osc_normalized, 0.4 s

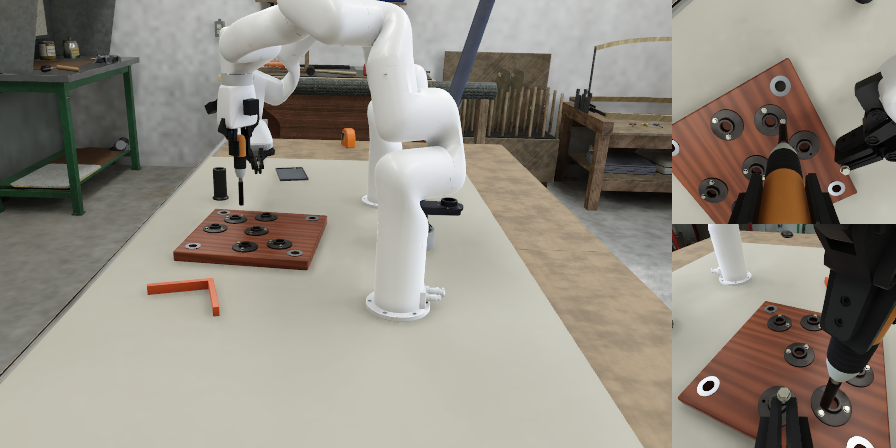R 408 -165 153, -25 83 -50, 96 28 -1, 3. L 440 -94 219, 0 -1 -100, -57 -82 1, 31. Camera 164 1414 565, 2 -94 -34, -100 -3 2

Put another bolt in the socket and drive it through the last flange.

[0.000, 0.000, 0.000, 0.000, 0.000, 0.000, 1.00, 0.005, 0.000, 0.028, 0.000, 0.000, 0.000, 0.56]
